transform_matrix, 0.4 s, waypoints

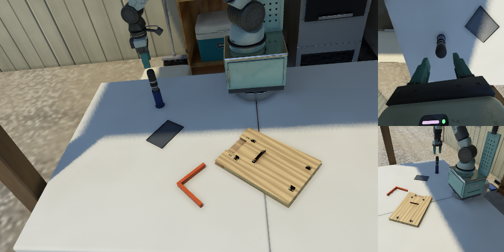R 78 -462 1009, 0 0 -100, 98 19 0, 58. Camera 1205 -51 1654, -72 -19 -67, -10 98 -16
matrix: -0.189 0.982 -0.003 0.078 0.982 0.189 0.000 -0.462 0.000 -0.003 -1.000 1.009; gripper: 0.058

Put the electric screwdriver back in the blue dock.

done
